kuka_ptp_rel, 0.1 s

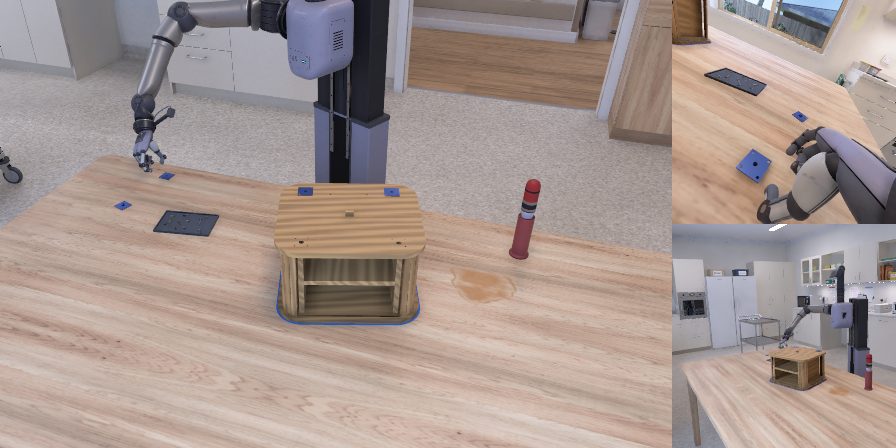R joints 95 45 35 76 14 -23 -67, 542 -180 24, -17 42 -89, 93 38 0, 28, tips 13 11 91, 13 68 91, 5 37 62, -8 34 55. Torso joints 774. Base. Camera 1343 1304 912, -60 -57 -56, -69 72 1

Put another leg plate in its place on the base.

PTP_REL {A1 -0.32, A2 -0.22, A3 0.41, A4 0.68, A5 0.15, A6 1.01, A7 -0.17}
GRIP(27.9)
